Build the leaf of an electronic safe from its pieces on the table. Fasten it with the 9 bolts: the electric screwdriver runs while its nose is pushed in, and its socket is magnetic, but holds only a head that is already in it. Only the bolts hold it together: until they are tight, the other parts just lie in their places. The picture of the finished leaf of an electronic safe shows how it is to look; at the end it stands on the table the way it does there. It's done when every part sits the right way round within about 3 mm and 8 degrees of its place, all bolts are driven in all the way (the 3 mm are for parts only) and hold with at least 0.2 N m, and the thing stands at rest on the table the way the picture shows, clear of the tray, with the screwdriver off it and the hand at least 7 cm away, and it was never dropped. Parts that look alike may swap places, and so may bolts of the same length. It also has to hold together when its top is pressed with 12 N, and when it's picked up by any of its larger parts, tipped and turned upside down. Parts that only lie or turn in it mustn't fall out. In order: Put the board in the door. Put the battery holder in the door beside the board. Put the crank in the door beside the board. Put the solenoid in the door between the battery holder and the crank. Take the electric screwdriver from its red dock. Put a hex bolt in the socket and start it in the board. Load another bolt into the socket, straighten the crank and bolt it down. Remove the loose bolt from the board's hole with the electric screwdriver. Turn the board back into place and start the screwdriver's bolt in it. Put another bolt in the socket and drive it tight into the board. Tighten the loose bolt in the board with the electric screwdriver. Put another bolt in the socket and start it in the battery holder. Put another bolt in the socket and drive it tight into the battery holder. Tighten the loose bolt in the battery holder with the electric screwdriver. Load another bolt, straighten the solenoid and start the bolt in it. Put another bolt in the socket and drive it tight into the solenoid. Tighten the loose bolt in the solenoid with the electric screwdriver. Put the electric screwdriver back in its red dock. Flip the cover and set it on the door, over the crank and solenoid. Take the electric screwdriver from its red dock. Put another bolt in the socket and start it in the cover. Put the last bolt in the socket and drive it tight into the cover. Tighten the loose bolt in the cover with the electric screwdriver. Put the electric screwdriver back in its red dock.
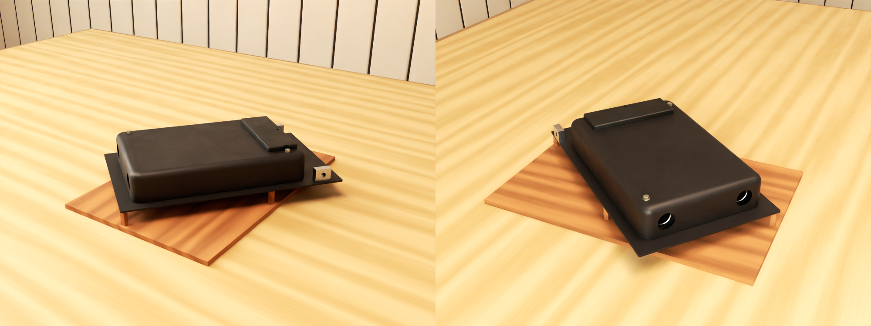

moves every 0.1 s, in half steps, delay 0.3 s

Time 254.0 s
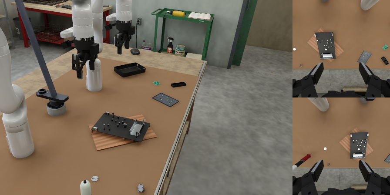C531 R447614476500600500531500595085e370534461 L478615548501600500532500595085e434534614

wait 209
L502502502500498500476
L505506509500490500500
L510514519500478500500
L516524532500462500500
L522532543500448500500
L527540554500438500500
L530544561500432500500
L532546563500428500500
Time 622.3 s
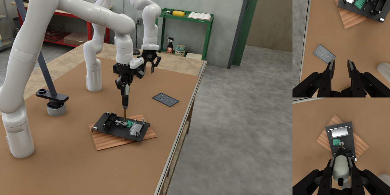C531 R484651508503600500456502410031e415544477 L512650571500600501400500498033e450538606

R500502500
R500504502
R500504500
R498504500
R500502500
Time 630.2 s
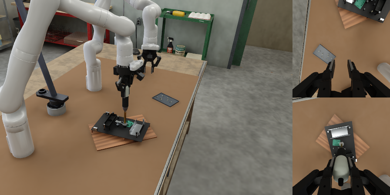C531 R484653508503600500456501410031e416545477 L512650571500600501400500498033e450538606

hold
hold
hold
hold
hold
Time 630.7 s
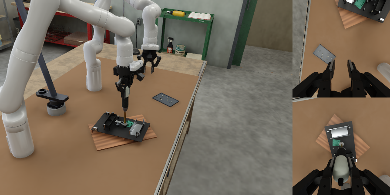C531 R484654508503600500456501410031e416545478 L512650571500600501400500498033e450538606

hold
hold
hold
hold
R498504500
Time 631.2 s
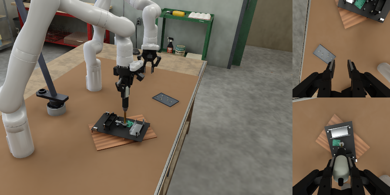C531 R484654508503600500456501410031e416545478 L512650571500600501400500498033e450538606

R498502500
R500500500
R500502500
hold
hold
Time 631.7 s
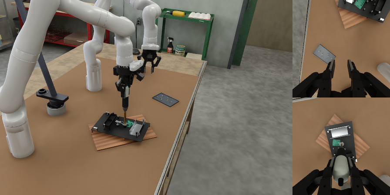C531 R484654508503600500456502410031e416545477 L512650571500600501400500498033e450538606

hold
hold
hold
hold
hold
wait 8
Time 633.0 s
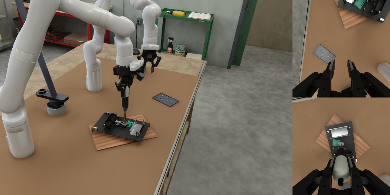C531 R484654508503600500456502410031e416545477 L512650571500600501400500498033e450538606

hold
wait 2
R500504500
R500508500
R500512500
R500512500
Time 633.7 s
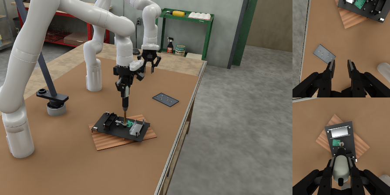C531 R484654508503600500456502410031e416545477 L512650571500600501400500498033e450538606

R500510500
R498510500
hold
hold
hold
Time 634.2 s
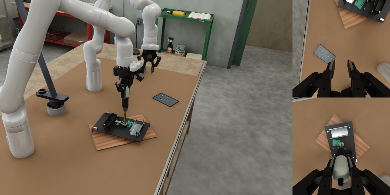C531 R484654508503600500456501410031e416545478 L512650571500600501400500498033e450538606

R500510500
hold
R500510500
hold
hold
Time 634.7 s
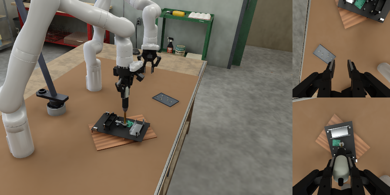C531 R484655508503600500456502410031e416545478 L512650571500600501400500498033e450538606

R498510500
hold
R500510500
hold
hold
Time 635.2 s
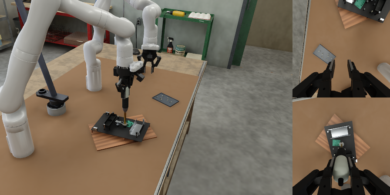C531 R484655508503600500456501410031e416545478 L512650571500600501400500498033e450538606

hold
hold
R498510500
hold
hold
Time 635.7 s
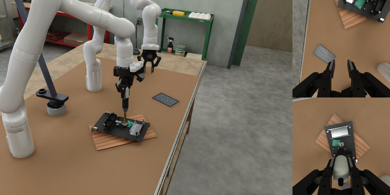C531 R484655508503600500456501410031e416545478 L512650571500600501400500498033e450538606

hold
hold
hold
hold
hold
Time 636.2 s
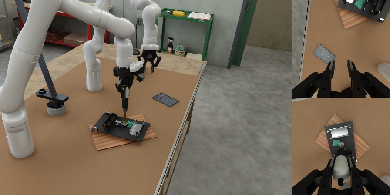C531 R484655508503600500456501410031e416545478 L512650571500600501400500498033e450538606

R500506500
R498500500
R498498500
R498496500
R500496500
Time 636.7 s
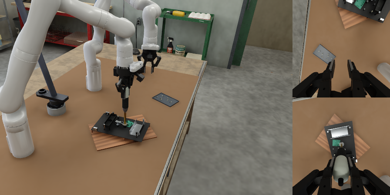C531 R484655508503600500456501410031e416545478 L512650571500600501400500498033e450538606

hold
hold
hold
hold
hold
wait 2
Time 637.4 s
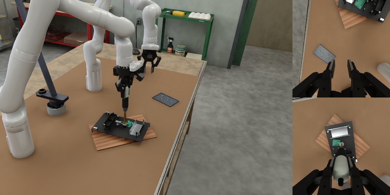C531 R484654508503600500456502410031e416545477 L512650571500600501400500498033e450538606

hold
hold
hold
hold
hold
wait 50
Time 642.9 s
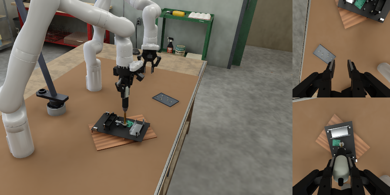C531 R484654508503600500456502410031e416545477 L512650571500600501400500498033e450538606

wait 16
R500494500
R500492500
R500482500500496500500
R498474502500490500500
R497476506500474500500
R495480509500458502500
R494486513500442500500e507500477
R490492515500432500500e516502458
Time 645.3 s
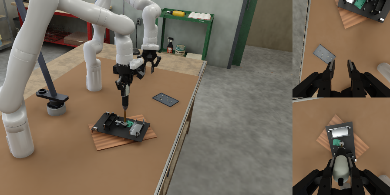C531 R484651508503600501459502409031e415544477 L512650571500600501400500498033e450538606

R490498515500428500500e525506451
R490498515502432500500e529510451
R492500515502436500500e530512458
R492500515502438500500
R492500515500438502500
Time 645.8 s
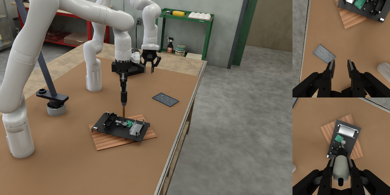C531 R482648512502600501510501401031e417544470 L512650571500600501400500498033e450538607

R492498515500438502500
R492500513500438500500
R492500515502438500500
R492500515500436500500e518512486
R492498515500436500500
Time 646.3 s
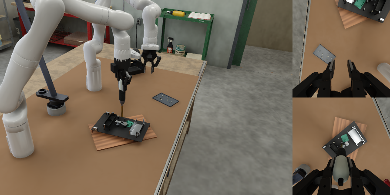C531 R480648515500600502563502423031e423547463 L512650571500600501400500498033e450538607

R492500513500436500500
R492502515500436500500
R492500515500436500500
R490498515500434500500
R490500513500434502500
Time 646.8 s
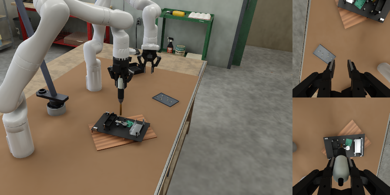C531 R478649519499600503596502470031e427549460 L512650571500600501400500498033e450538606

R492500515500434500500
R492500517500434500500
R492504515500440500500
R492510511500450500500
R495514507500464502500e523518493
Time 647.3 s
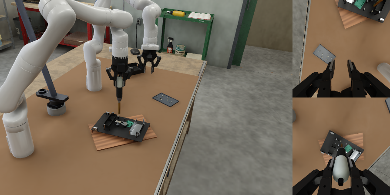C531 R475649523498600502595501530031e432553459 L512650571500600501400500498033e450538606

R497512504500480500500
R500510502
hold
R500504500500500500500
hold
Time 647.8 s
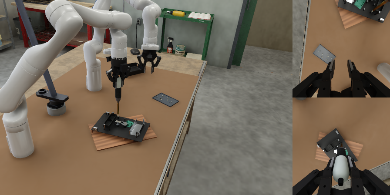C531 R474652526498600500576502564031e437557458 L512650571500600501400500498033e450538606

hold
hold
hold
hold
hold
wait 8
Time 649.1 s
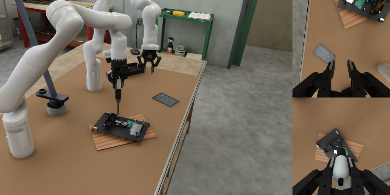C531 R474653526498600500576501565031e437557458 L512650571500600501400500498033e450538606

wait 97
L500500502
R500494500 L503500506
R500490500500504500500 L506500515
R500490500500522500500 L510500528
R500496500500542500500 L511500536
R500500500500562500500e460470529 L515500542
R498498500500572500500e441458549 L515498542
R500494500500578498500e434458556 L515498540
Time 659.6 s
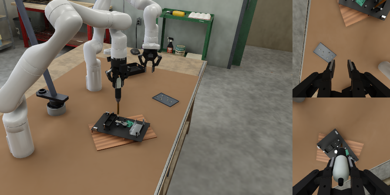C531 R474652526498600501583501556031e436556458 L513650575500600501400500497033e450537607

R500496500500578498500e440466555 L513500536
R500498500500576498500e445474553 L510500530
R500498500500574500500e450480554 L506500519
R500496500500576500500e452484554 L503498510
R500496500500576498500e457488553 L503500506
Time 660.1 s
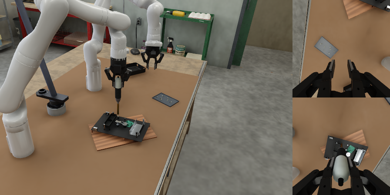C531 R474652526498600502600502493031e424548469 L517650585500600501400500497033e450537610

R500498500500576498500e459492551 L502500502
R500498498498576500500e463496554
R500498498498576500500e466500556
R502496500498574498500e466502556
R500498498500574498500e466506558
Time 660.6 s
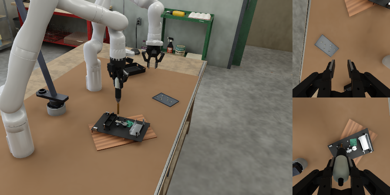C531 R474652526500600503572502431031e412544483 L517650588500600501400500497033e450537611

R500500498500576500500e470510561
R500500498498576500500e471516565
R500500500498576500500e472522571
R500498500498572500500e475522563
R500498498500566500500
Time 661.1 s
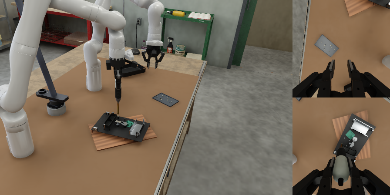C531 R474652526502600502511502401031e403545497 L517650587500600501400500497033e450537611

R502498498500560500500
R500500498500558500500
R500500500500560500500e494514529
R500498500500560500500
R500500500498560502500
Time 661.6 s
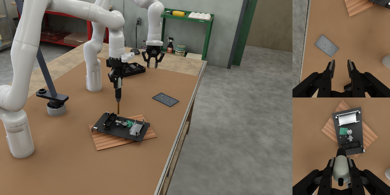C531 R474652526503600500451502413031e398549510 L517650587500600501400500498033e450537611

R500498500498560500500
R500500500500560500500
R500498500500562500500
R500498498500562500500
R500498502500560500500e498520530
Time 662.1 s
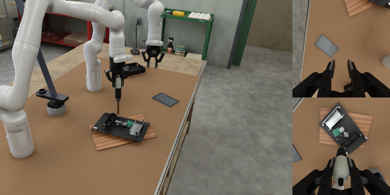C531 R474652526503600499413502451031e396552517 L517650587500600501400500498033e450537611

R500500498500560500500
R500500500500560500500
R500500500500560500500e502524529
R500498500500566502500e504542549
R500498500500576502500e506570575
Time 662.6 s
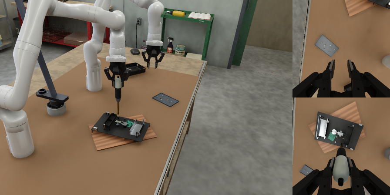C531 R474652526502600498400502505031e395557524 L517650587500600501400500498033e450537611

R500500500500576500500e510580578
R502500500500564500500
R502500500500544500500
R502502500500522500500
R500504500
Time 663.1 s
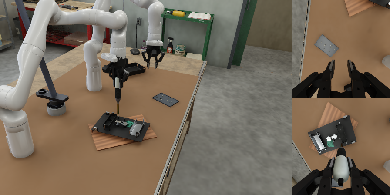C531 R474652526500600497423502564031e396570538 L517650587500600501400500498033e450537611

R500504498
hold
hold
hold
R500498502500502500500
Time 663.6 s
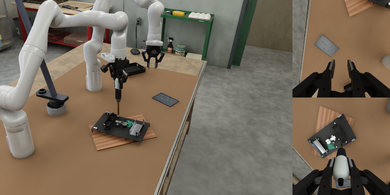C531 R474653526500600497433502574031e397573541 L517650587500600501400500498033e450537611

hold
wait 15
R498500500
R498502500
R498504502
R500504502
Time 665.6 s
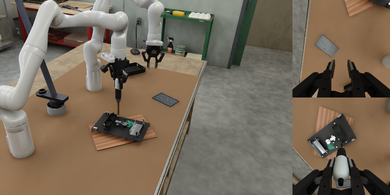C531 R474653526500600497434502575031e397574541 L517650587500600501400500498033e450537611

R500504502
R500504500
hold
R500502500e501506504
R500498500
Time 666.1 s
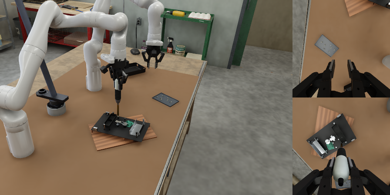C531 R473654526500600497434502575031e396574541 L517650587500600501400500498033e450537611

hold
hold
hold
hold
hold
hold
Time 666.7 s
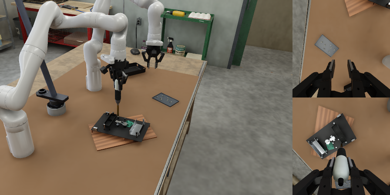C531 R473655526500600497434502575031e397575542 L517650587500600501400500498033e450537611

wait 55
R502500500
hold
R502502500
R500500500500494500500
R500502500500480500500
R498500500500468500500
R498500500500464500500
R498500500500464500500
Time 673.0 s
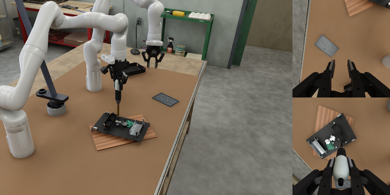C531 R474655526500600497433502574031e397575542 L517650587500600501400500498033e450537611

R498500500500464500500
R500500500500464500500
R500500500500464500500
R500500500500464500500
R500500500500464500500
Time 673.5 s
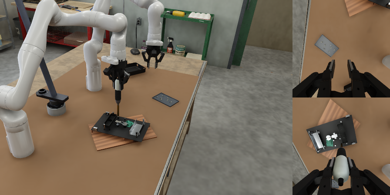C531 R473655526501600497413502550031e395571539 L517650587500600501400500498033e450537611

R498500500500464500500
R500500500500464500500
R500498500500464500500
R500500500500464500500
R500500500500464500500
